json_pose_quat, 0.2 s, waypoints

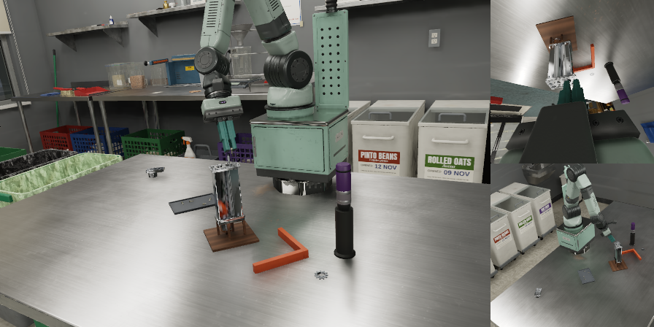R 361 -35 230, 31 34 -89, -73 68 0, 6. Camera 1164 505 480, -81 -50 -29, -50 86 -9
{"arm": {"position": [0.361, -0.035, 0.230], "rotation": [0.218, -0.388, 0.891, 0.095], "gripper": 0.006}}

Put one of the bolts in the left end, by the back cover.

{"arm": {"position": [0.363, -0.032, 0.221], "rotation": [0.219, -0.387, 0.891, 0.095], "gripper": 0.000}}
